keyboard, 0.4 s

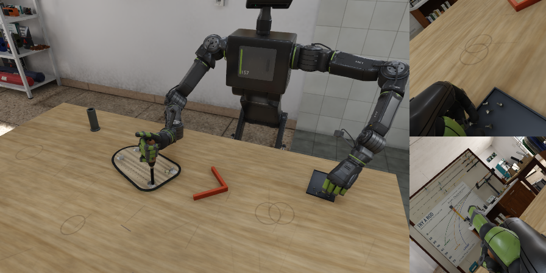R -165 532 727, 25 -2 -97, -95 -18 -24, 0, tips 66 95 79, 21 33 68, 6 29 60, -11 27 60, -29 44 74. L 444 712 755, -9 99 12, 79 0 61, 3, tips 18 -34 107, 18 -60 108, 6 -43 74, -10 -40 66, -21 -39 59. Base. Camera 728, 0 54 84, 100 0 0

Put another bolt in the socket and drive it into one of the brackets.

R> r1 L> x1
